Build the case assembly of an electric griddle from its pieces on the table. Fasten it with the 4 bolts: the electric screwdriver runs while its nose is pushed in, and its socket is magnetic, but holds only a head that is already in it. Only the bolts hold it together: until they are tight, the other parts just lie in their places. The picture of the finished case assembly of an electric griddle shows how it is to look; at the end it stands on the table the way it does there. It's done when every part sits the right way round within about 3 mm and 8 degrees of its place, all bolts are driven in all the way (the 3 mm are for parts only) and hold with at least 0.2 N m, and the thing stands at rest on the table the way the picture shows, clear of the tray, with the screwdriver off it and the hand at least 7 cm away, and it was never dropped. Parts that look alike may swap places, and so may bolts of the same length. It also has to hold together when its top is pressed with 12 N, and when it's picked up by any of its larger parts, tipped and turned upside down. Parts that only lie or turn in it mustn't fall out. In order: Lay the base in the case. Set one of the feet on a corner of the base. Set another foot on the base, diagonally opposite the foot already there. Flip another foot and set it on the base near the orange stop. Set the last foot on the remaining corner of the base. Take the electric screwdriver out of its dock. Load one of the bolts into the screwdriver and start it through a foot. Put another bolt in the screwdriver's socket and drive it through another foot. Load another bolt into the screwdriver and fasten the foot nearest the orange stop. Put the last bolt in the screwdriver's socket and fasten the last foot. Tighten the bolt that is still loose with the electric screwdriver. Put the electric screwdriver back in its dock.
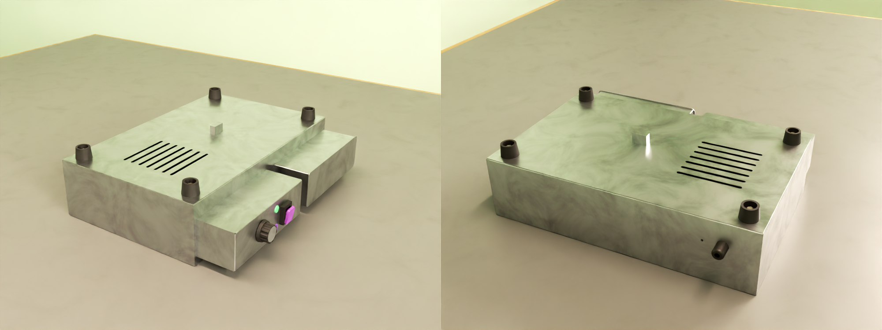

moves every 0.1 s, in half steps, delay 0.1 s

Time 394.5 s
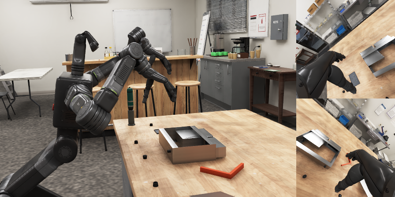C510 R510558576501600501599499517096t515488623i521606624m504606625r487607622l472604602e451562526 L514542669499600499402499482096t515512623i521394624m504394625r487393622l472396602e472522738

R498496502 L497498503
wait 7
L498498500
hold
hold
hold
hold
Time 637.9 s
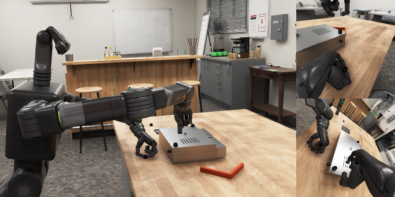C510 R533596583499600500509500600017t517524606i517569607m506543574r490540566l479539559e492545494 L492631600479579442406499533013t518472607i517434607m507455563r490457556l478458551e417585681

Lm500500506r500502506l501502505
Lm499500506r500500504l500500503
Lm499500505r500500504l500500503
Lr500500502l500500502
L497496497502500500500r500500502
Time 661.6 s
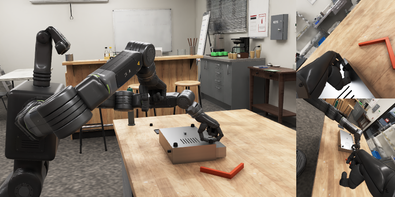C510 R501555511499600501535500594017t517524606i517569607m506543574r490540566l479539559e452535431 L566613591499600499400499508009t517469606i518436607m506455563r490457556l478458551e471568627

Lt500506500i499495500m500501504r500502502l500501501
Lm500502507r500502506l501502505
Lm500502507r500500505l500501503
Lm500500506r500501503l501501505
Lm500499505r500500502l500501504
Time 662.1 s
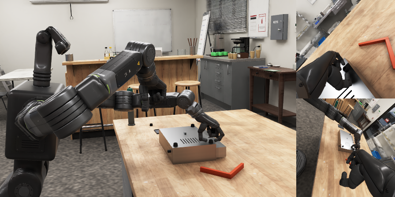C510 R501555511499600501535500594017t517524606i517569607m506543574r490540566l479539559e452535431 L566613591499600499400499508016t517475606i517431607m506457572r490459562l479460556e471568627

Lr500500502
Lr500500502l500500502
Lt500501500r500500502
L496494501r500500502
L496488501r500500502
L498478502
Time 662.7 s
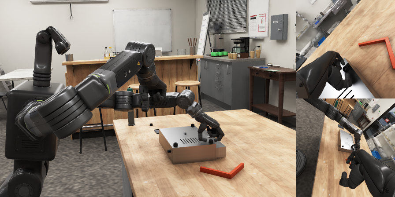C510 R501555511499600501535500594017t517524606i517569607m506543574r490540566l479539559e452535431 L566612591499600499400499508017t517476606i517431607m506456574r490459565l478460559e471568627

L499464506
L498452511
L496442519
L497444523
L496456521
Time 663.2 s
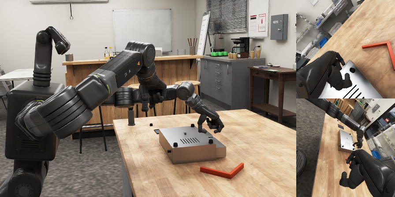C510 R501555511499600501535500594017t517524606i517569607m506543574r490540566l479539559e452535431 L566601594499600499400500508017t517476606i517431607m506456574r490459566l478460559e471563629

L497472513
L497486507
hold
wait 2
L498498500502500500500
hold
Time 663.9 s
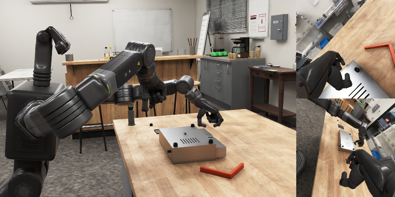C510 R501555511499600501535500594017t517524606i517569607m506543574r490540566l479539559e452535431 L566598596499600499400499508017t517476606i517431607m506456574r490459566l478460559e471561629

hold
L497498503
hold
hold
hold
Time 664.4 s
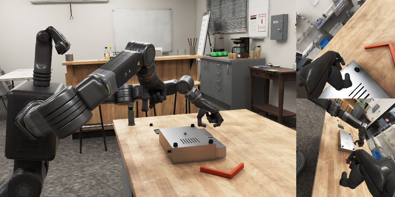C510 R501555511499600501535500594017t517524606i517569607m506543574r490540566l479539559e452535431 L566598596499600500400499508017t517476606i517431607m506456574r490459566l478460559e471561629

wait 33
L497496503
L495496507500498500500
L491496516500494500500
L484496530500490500500
L475498546498484500500
L467502564498476500500
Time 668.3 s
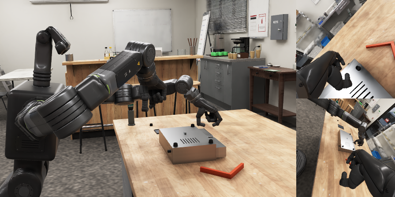C510 R501555511499600501535500594017t517524606i517569607m506543574r490540566l479539559e452535431 L563597601499600500400499501017t517476606i517431607m506456574r490459566l478460559e469562635

L462504580500472500500e472506569
L456506589500468500500
L452508592500466500500
L452510592500466502500
L455510594500466502500
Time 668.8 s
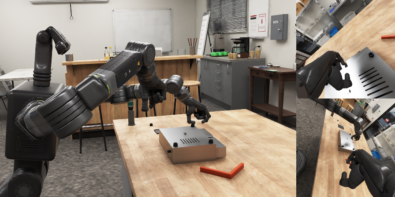C510 R501555511499600501535500594017t517524606i517569607m506543574r490540566l479539559e452535431 L553600622499600500403499474017t517476606i517431607m506456574r490459566l478460559e460565653

L455508594500466500500
L453510594500466500500e458502552
L453510594500466502500
L456508593500466502500
L456510591498466500500
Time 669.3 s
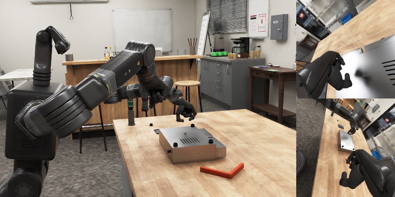C510 R501555511499600501535500594017t517524606i517569607m506543574r490540566l479539559e452535431 L542602645499600500416499446017t517476606i517431607m506456574r490459566l478460559e450566665

L454510592500466500500
L453510594500468500500
L453508596500466500500e460498535
L453510596500466502500
L453510594500466502500
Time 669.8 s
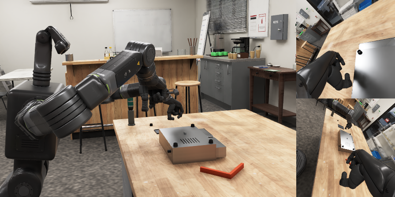C510 R501555511499600500535500594017t517524606i517569607m506543574r490540566l479539559e452535431 L531606669499600499435499424017t517476606i517431607m506456574r490459566l478460559e439567675

L454508592500466500500
L454508590500466500500
L454508590500466500500
L454508590500466500500e473494516
L454510590502466500500
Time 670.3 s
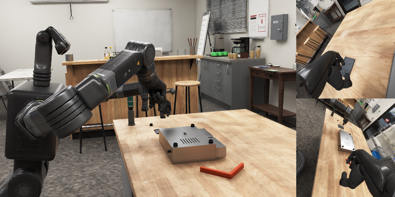C510 R501555511499600500535500594017t517524606i517569607m506543574r490540566l479539559e452535431 L521608690500600498458498409017t517476606i517431607m506456574r490459566l478460559e431567680

L454510590502466500500
L454514590500466502500
L454510590500466500500
L454508590500466500500
L453506588502466500500
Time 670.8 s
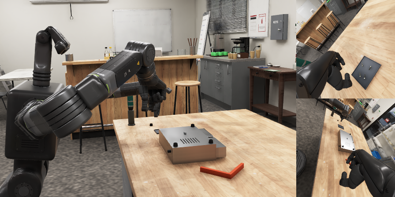C510 R501555511499600500535500594017t517524606i517569607m506543574r490540566l479539559e452535431 L510611713500600498486498401017t517476606i517431607m506456574r490459566l478460559e426567682

L455506585502466500500
L459506576500470500500e508492498
L466506569500474500500
L471504555502480500500
L479502537502486502500
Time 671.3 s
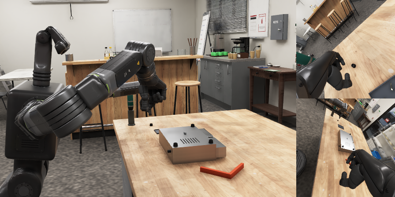C510 R501555511499600500535500594017t517524606i517569607m506543574r490540566l479539559e452535431 L500614734500600498513498401017t517476606i517431607m506456574r490459566l478460559e428566682

L486500521502492500500
L493498508500496500500
hold
hold
hold
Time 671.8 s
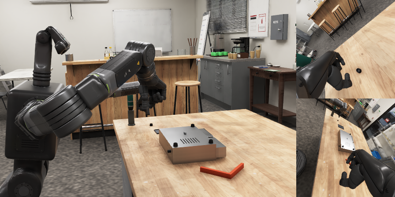C510 R501555511499600500535500594017t517524606i517569607m506543574r490540566l479539559e452535431 L498614738500600498518498402017t517476606i517431607m506456574r490459566l478460559e429566681

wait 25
L500500498
L504510499
L508524500
L513542501502500500500
L516552501
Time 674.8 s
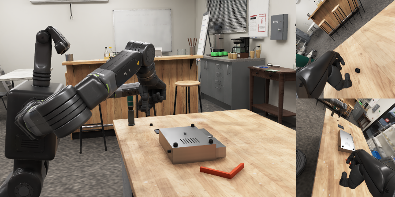C510 R501555511499600500535500594017t517524606i517569607m506543574r490540566l479539559e452535431 L499618738500600498518498402017t517476606i517431607m506456574r490459566l478460559e431568679

L516554501
L515550501
L508538500
L504526499
L498514498
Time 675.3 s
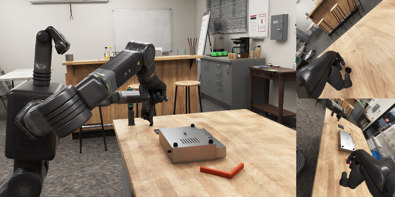C510 R501555511499600500535500594017t517524606i517569607m506543574r490540566l479539559e452535431 L503631739500600499518499402017t517476606i517431607m506456574r490459566l478460559e438573674

L498508498
hold
hold
hold
hold
hold
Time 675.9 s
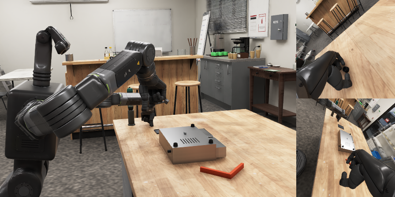C510 R501555511499600500535500594017t517524606i517569607m506543574r490540566l479539559e452535431 L503633739500600499518499402017t517476606i517431607m506456574r490459566l478460559e438573674

hold
Lt500496500i500503500
Lt500491500i501509501
Lt500496500i500501500
Lt500498499i500502499m500500498r500500499l501500499
Lt501496498i501504498m500500497r500500497l501500497
Li501506498m500500497
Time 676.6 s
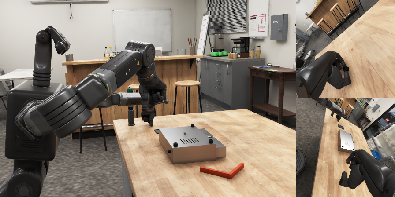C510 R501555511499600500535500594017t517524606i517569607m506543574r490540566l479539559e452535431 L503633739500600499518499402006t518468605i518438607m507456572r490459564l479460557e438573674

Lt501496498m500500497r500500497l500500498
Lt500495499i501505499m500500497r500500497l500500498
Lm500500497l500500498
Lt500495498i501505498m500500497r500500497l500499498
Lt500494498i501506498m500500497l500499498
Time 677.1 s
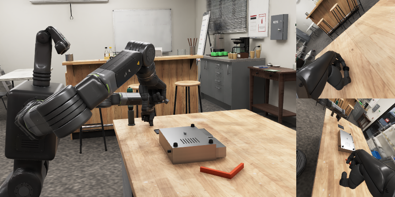C510 R501555511499600500535500594017t517524606i517569607m506543574r490540566l479539559e452535431 L503633739500600499518499402005t518467606i518438607m507456567r490460560l479460554e438573674

Lm500500497r500499497l500499498
Lm500500497l500499498
Lt500494497m500499498l500499498
Lm500499498r499499499
Lr499499499
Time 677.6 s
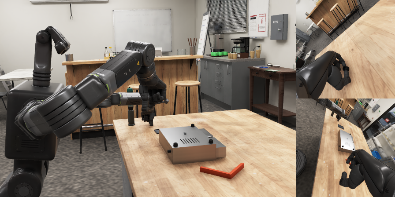C510 R501555511499600500535500594017t517524606i517569607m506543574r490540566l479539559e452535431 L503633739500600499518499402006t518467606i518438608m507455563r490458557l478458551e438573674

hold
Lr500499499
hold
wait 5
L500496498
L500490498
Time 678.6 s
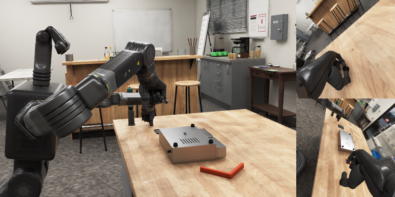C510 R501555511499600500535500594017t517524606i517569607m506543574r490540566l479539559e452535431 L503632739500600499518499402006t517467606i518438608m507455562r490457556l478458551e438573674

L501482494500502500500t501494498
L500474490500504500500
L499468476500508498500
L500462461500512498500
L504462442500520500500i501506497e451486531
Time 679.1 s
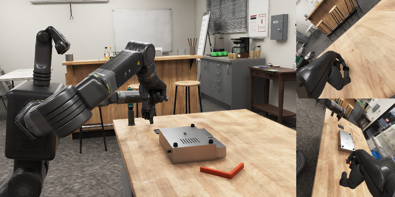C510 R501555511499600500535500594017t517524606i517569607m506543574r490540566l479539559e452535431 L504625733501600499511499401005t518467606i518438608m507455562r490457556l478458551e432572678

L506464425500528500500
L510468412498532500500
L512470403498534500500
L515472399498536500500
L513472399500536500500
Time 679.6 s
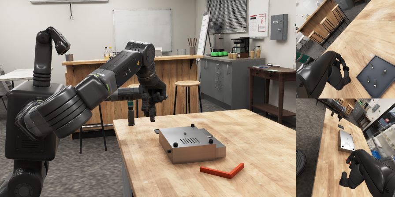C510 R501555511499600500535500594017t517524606i517569607m506543574r490540566l479539559e452535431 L507618709500600499482499402005t518467606i519438608m507455562r490457556l478458551e422570684

L516470401498536500500
L516470401498536500500e498490502
L517470398498536500500
L515472399500536500500
L513470399498536500500
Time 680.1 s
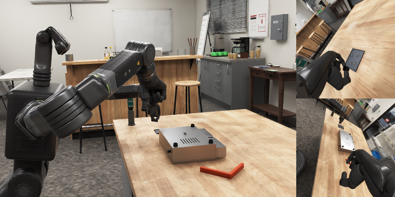C510 R501555511499600500535500594017t517524606i517569607m506543574r490540566l479539559e452535431 L510612687500600499456499410005t518467606i519438608m507455562r490457556l478458551e421568684

L514470401498536500500
L512472401498536500500
L510474402500534500500e521492491
L510478412500530500500
L509488428500526500500
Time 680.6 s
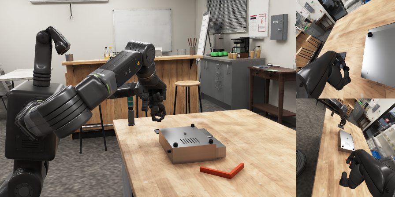C510 R501555511499600500535500594017t517524606i517569607m506543574r490540566l479539559e452535431 L513605660499600499430499429005t518467606i519438608m507455562r490457556l478458551e426567682

L507500447498520500500
L503508465498514498500
L500510482
L496512493
L498506498500500500500
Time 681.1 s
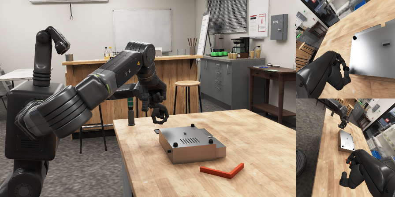C510 R501555511499600500535500594017t517524606i517569607m506543574r490540566l479539559e452535431 L514608654500600499424499435005t518467606i519438608m507455562r490457556l478458551e428569681

L498502500
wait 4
Lt501494498
hold
hold
hold
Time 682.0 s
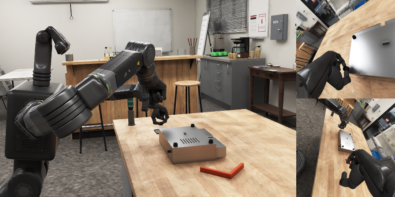C510 R501555511499600500535500594017t517524606i517569607m506543574r490540566l479539559e452535431 L514608654500600499424499435005t518467607i519438608m507455562r490457556l478458551e428569681

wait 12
Lt501495497
hold
hold
hold
hold
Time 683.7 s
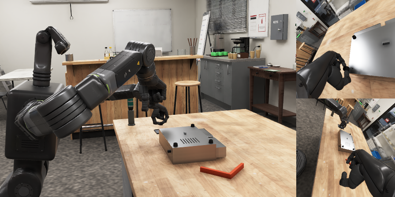C510 R501555511499600500535500594017t517524606i517569607m506543574r490540566l479539559e452535431 L514608654500600499424499435006t519467606i519438608m507455562r490457556l478458551e428569681

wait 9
L500500498
L502504498
L505510493
L506514491
L506514489
L505512493
